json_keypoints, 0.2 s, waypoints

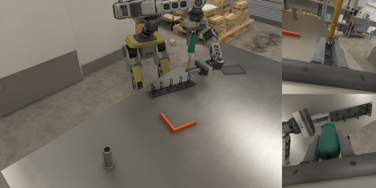R 505 2 1063, 1 0 -100, 1 -100 0, 36. L 503 10 886, 3 -100 2, -100 -3 0, 16. Base. Camera 1400 -678 1590, -72 32 -62, 40 92 0
{"right": {"points": [503.9, 1.4, 1183.2, 504.4, 29.4, 1063.2, 504.8, -26.4, 1063.1]}, "left": {"points": [499.8, 129.8, 883.8, 485.4, 9.3, 886.4, 521.5, 10.4, 886.2]}, "base": [0.0, 0.0, 0.000]}

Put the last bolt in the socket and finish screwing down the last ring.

{"right": {"points": [503.6, 2.6, 1184.3, 504.2, 24.3, 1064.0, 504.4, -21.8, 1064.5]}, "left": {"points": [497.5, 130.0, 884.3, 484.0, 9.4, 886.1, 520.1, 10.8, 886.1]}, "base": [0.3, 0.0, 0.000]}
